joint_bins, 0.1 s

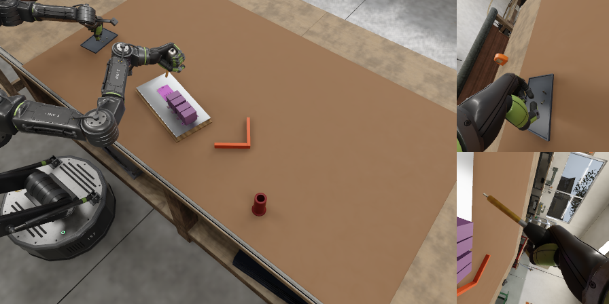R joints 81 63 -81 104 15 -76 10, 587 -457 962, 26 -87 -41, 96 27 3, 0, tips 36 63 103, 20 36 70, 6 35 69, -9 31 65, -22 30 61. L joints 78 10 -86 64 40 -100 90, 607 122 789, -11 16 -98, -74 -67 -3, 1, tips 18 -35 106, 18 -58 107, 6 -44 74, -10 -40 66, -21 -39 60. Torso joints 311. Base. Camera -36 -1171 1863, 42 35 -84, 64 -77 0

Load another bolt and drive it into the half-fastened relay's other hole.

136 133 114 123 122 134 124 0 128 128 128 128 128 128 128 128 128 128 128 128 128 128 128 129 128 125 127 130 129 130 0 128 128 128 128 128 128 128 128 128 128 128 128 128 128 128 127 128 128 128
